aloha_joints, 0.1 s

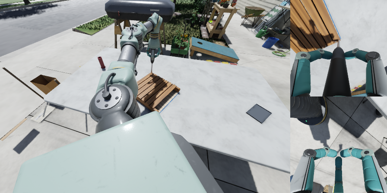R joints 108 60 -93 109 -120 122 -137, 440 -330 1031, 0 0 -100, 81 -58 0, 10, tips 0 -13 133, 11 6 133, -11 6 133. L joints 100 70 -101 35 -124 113 48, 406 726 957, 0 0 -100, -49 87 0, 29, tips 0 23 132, 21 -13 132, -17 -9 132. Torso joints 333. Base. Head 67 50. Camera 52 66 1363, 25 59 -77, 92 -40 0
[1.751, 1.213, -1.762, 0.619, -2.164, 1.972, 0.830, 0.20, 0.000, 0.023, 0.132, 0.021, -0.013, 0.132, -0.017, -0.009, 0.132, 1.884, 1.042, -1.625, 1.903, -2.087, 2.135, -2.386, 0.07, 0.000, -0.013, 0.133, 0.011, 0.006, 0.133, -0.011, 0.006, 0.133, 0.333, 0.000, 0.000, 0.000, 1.161, 0.880]

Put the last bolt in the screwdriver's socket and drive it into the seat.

[1.694, 1.199, -1.747, 0.574, -2.121, 1.937, 0.820, 0.20, 0.000, 0.023, 0.133, 0.021, -0.013, 0.133, -0.018, -0.009, 0.132, 1.886, 1.032, -1.625, 1.898, -2.088, 2.139, -2.383, 0.07, 0.000, -0.013, 0.133, 0.011, 0.007, 0.133, -0.011, 0.006, 0.133, 0.332, 0.000, 0.000, -0.001, 1.160, 0.880]
